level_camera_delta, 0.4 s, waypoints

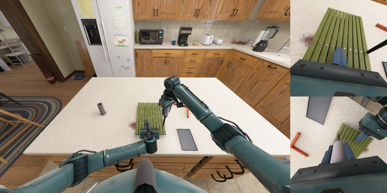R 131 454 410, 0 100 0, -79 0 -62, 34. L 26 584 387, 0 56 83, 100 0 0, 0. Base. Head 0 39. Camera 634, 0 63 78, 100 0 0

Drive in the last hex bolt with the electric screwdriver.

R500505500500487500467 L499506499498500500500 E499500
